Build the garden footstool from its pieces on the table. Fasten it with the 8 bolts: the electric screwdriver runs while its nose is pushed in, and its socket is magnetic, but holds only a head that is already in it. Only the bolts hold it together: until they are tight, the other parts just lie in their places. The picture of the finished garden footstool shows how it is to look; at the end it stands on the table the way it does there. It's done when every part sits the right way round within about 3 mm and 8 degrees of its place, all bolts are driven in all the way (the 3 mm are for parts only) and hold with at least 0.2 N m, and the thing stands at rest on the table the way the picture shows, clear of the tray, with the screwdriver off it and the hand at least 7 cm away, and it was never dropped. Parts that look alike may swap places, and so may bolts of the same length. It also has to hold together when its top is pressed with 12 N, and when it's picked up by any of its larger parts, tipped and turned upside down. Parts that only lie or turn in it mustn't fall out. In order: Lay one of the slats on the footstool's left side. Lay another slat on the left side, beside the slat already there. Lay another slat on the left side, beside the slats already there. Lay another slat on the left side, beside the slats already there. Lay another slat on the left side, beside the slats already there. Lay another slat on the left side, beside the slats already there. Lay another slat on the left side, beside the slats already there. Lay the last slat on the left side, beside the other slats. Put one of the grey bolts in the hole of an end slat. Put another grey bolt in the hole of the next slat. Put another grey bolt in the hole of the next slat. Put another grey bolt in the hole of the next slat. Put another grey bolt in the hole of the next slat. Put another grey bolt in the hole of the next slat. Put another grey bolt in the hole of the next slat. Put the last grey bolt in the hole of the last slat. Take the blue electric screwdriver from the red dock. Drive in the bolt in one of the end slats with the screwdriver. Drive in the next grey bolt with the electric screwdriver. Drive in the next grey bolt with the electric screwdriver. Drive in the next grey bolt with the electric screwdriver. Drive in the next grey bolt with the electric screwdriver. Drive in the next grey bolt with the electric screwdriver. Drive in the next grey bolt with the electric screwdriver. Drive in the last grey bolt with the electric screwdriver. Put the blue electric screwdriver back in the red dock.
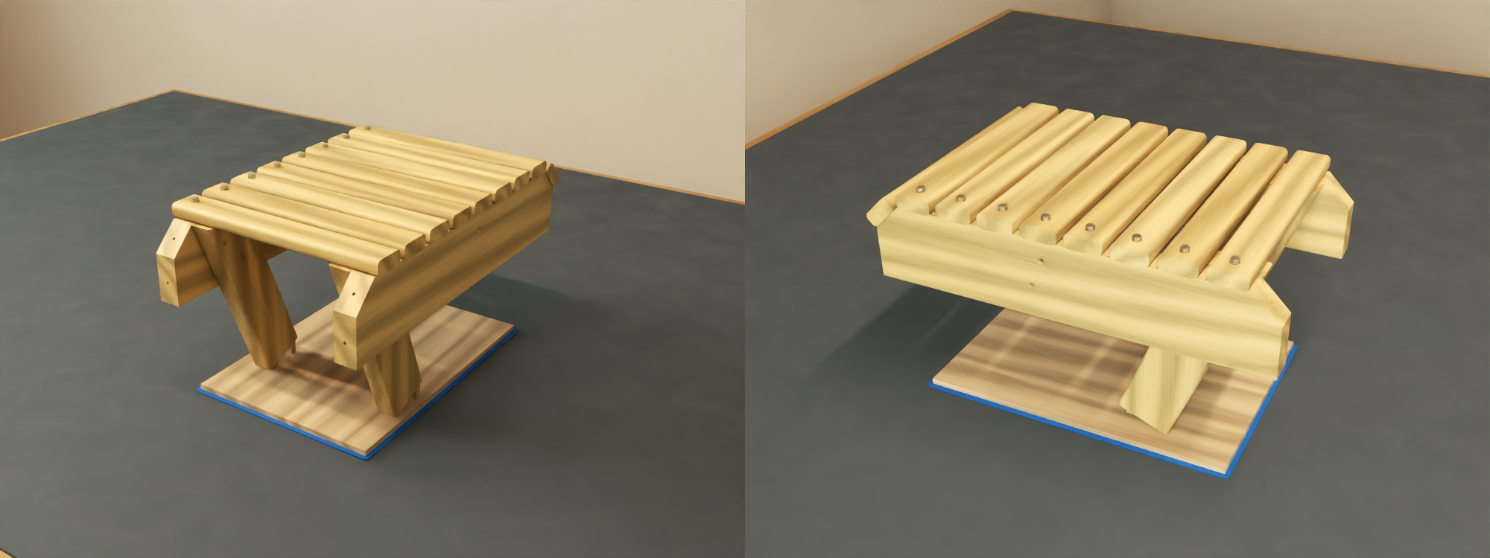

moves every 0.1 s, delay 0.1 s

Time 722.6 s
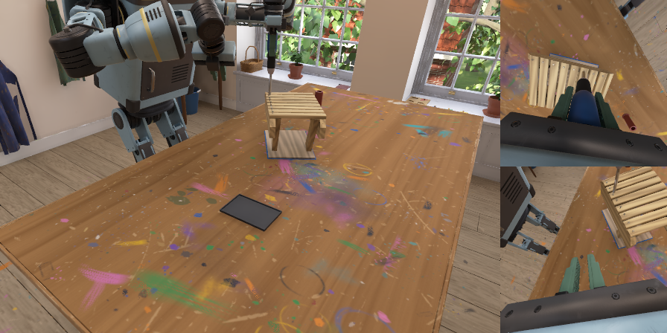C530 R479566490506578562600499491015e402540443 L521559549500600499498501600036e535533620

L500497491e500490494
L500497488e499489492
L500498486500501500500e498490490
L500499488e499492491
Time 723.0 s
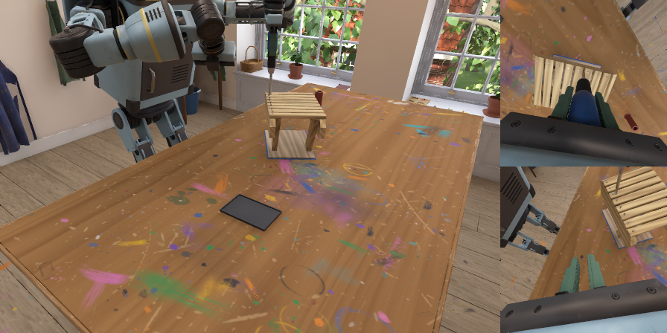C530 R479566490506578562600499491015e402540443 L521558544499600499499501600036e535529616

L500501491e499492495
L500502494
hold
hold
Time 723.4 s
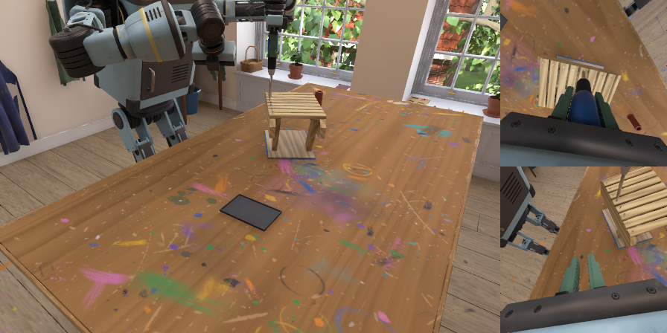C530 R479566490506578562600499491015e402540443 L521559541500600499499501600036e534527614

hold
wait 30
L500499500500500501500
L500500500e500495503
L500501500
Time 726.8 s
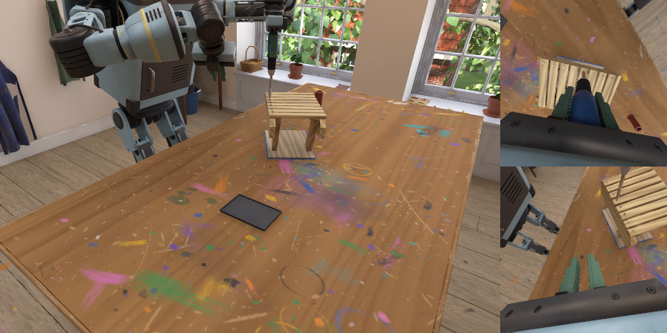C530 R479566490506578562600499491015e402540443 L521559541499600499499501600036e534526615

L500501501e500492503
hold
L500500500
L500501499
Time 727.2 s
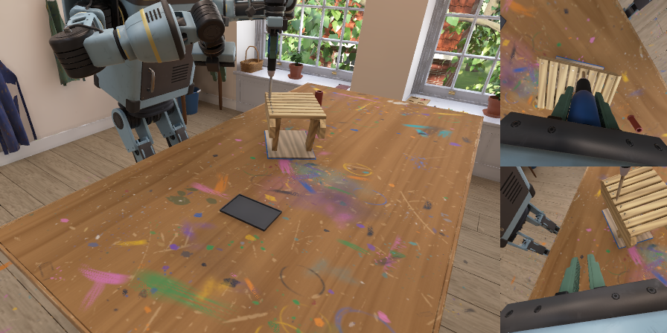C530 R479566490506578562600499491015e402540443 L521560541499600499499501600036e534524615

hold
L500501500
L499501501
L500499500
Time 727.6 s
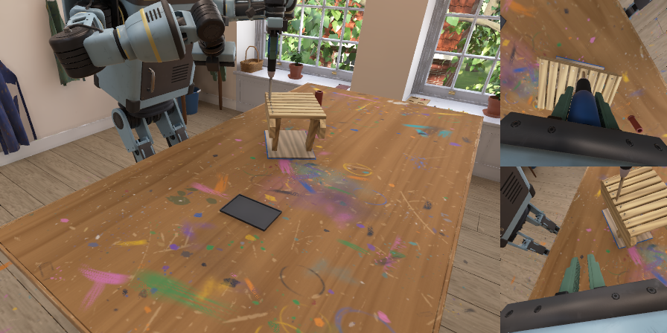C530 R479566490506578562600499491015e402540443 L521560541499600499499501600036e534525615

L500499500
hold
hold
hold
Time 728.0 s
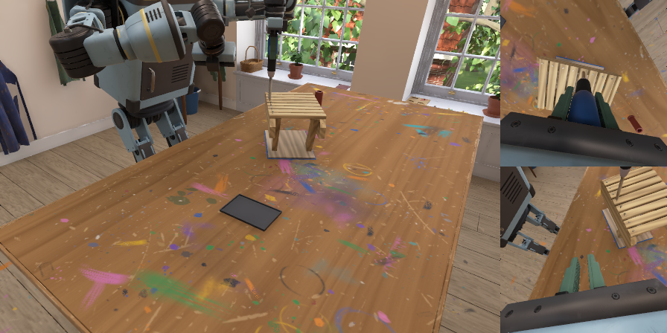C530 R479566490506578562600500491015e402540443 L521560541499600499499501600036e534525615

hold
hold
hold
hold
hold
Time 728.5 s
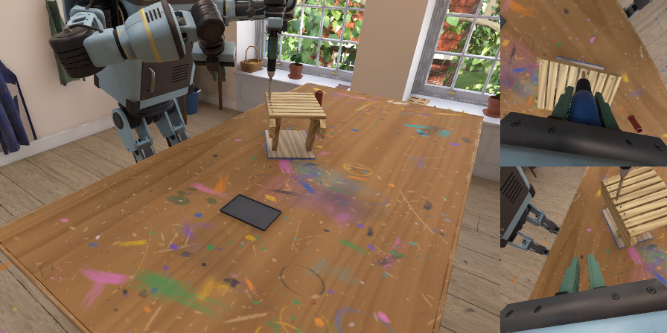C530 R479566490506578562600499491015e402540443 L521560541499600499499501600036e534525615

L500501500e500497502
L500502500
L500503500e500495503
L500504500
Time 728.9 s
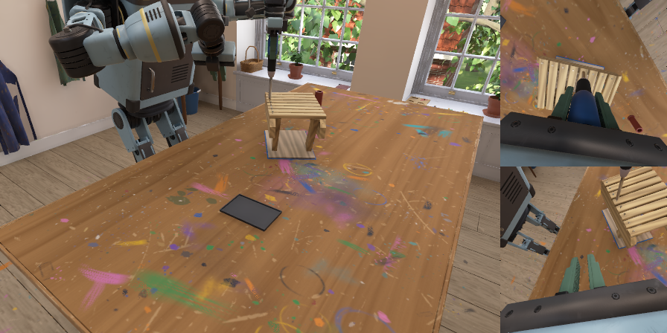C530 R479566490506578562600499491015e402540443 L521561541499600499499501600036e534523616

L500504500
hold
hold
hold
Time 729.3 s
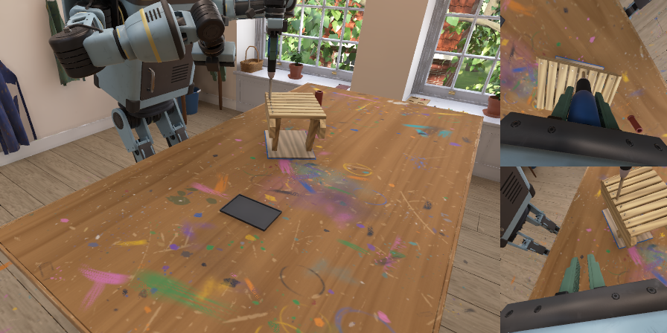C530 R479566490506578562600499491015e402540443 L521561542499600500499500600036e534523616

L499503499499500501500
L499503500
hold
hold
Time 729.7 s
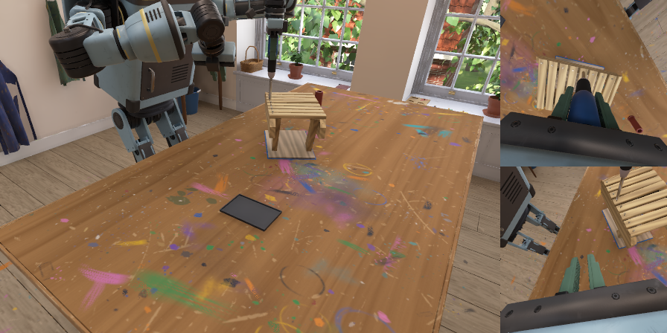C530 R479566490506578562600499491015e402540443 L521561542499600499499501600036e534523616

hold
hold
hold
L499500500
L499497500
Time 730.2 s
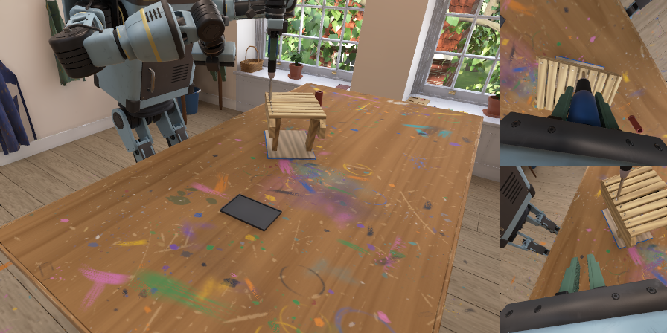C530 R479566490506578562600499491015e402540443 L521561542499600499499501600036e534523616

L498496499
L498495499
L498494499
Le499495500
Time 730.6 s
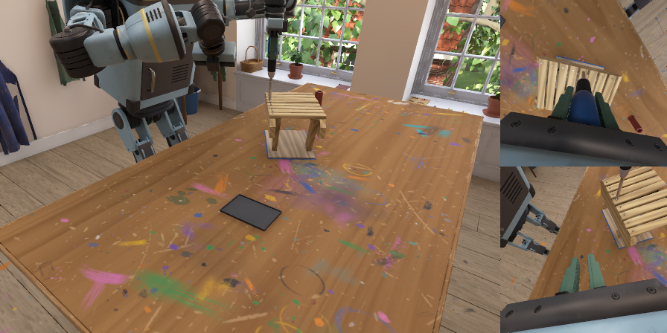C530 R479566490506578562600499491015e402540443 L521560541498600499499501600036e534522616

L500499500500499500500
hold
hold
hold
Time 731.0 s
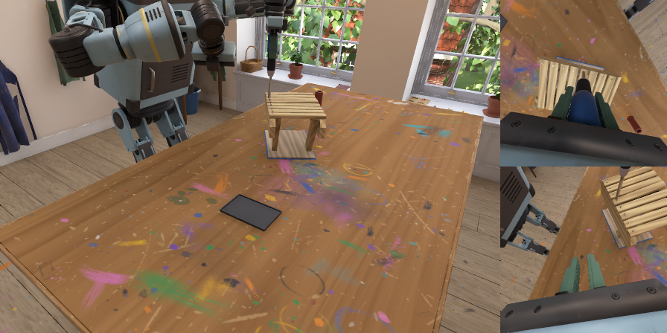C530 R479566490506578562600500491015e402540443 L521560541498600499498501600036e534521616

hold
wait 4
L500499500500501499500
L500500501
L500501501
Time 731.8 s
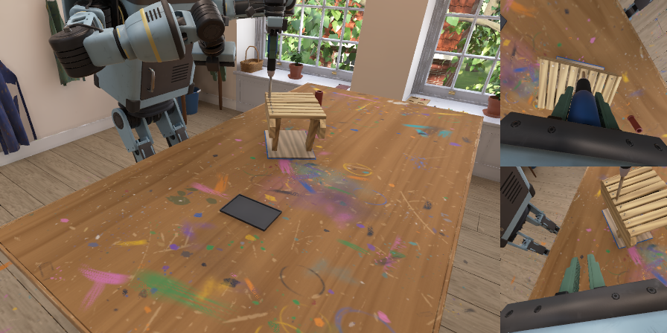C530 R479566490506578562600499491015e402540443 L521560541499600499499501600036e534521616

hold
L500501500
L500502500
L500502500
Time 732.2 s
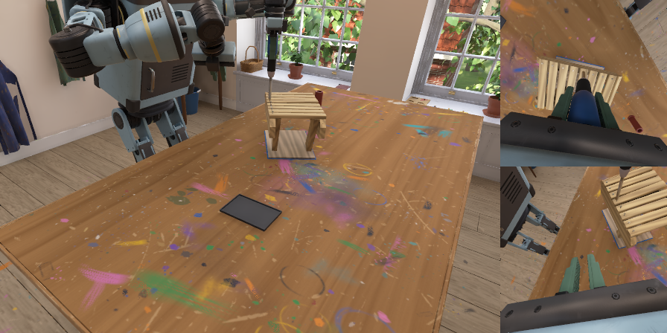C530 R479566490506578562600499491015e402540443 L521561541499600499499501600036e534522616

L500499500
hold
hold
hold
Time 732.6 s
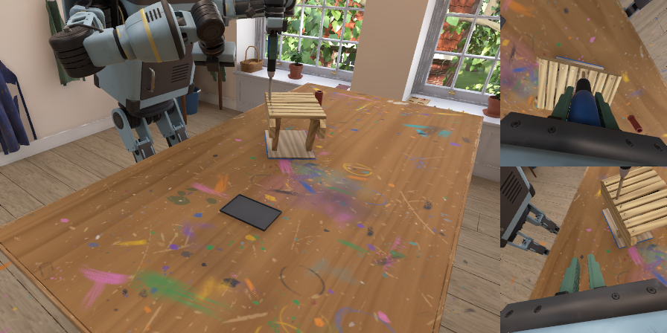C530 R479566490506578562600500491015e402540443 L521561541499600499499501600036e534522616

hold
hold
hold
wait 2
L500501500
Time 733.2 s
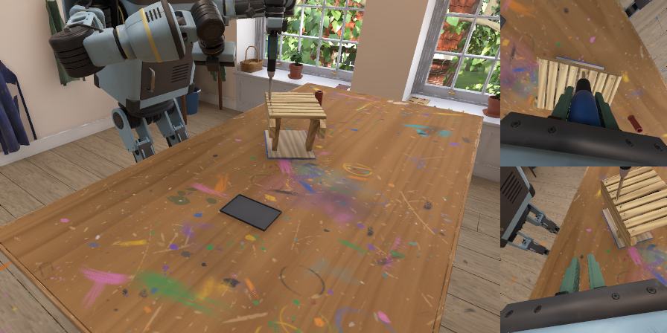C530 R479566490506578562600499491015e402540443 L521561541499600499499501600036e534522616

L500502500
L500504500
L500505500
L500505500
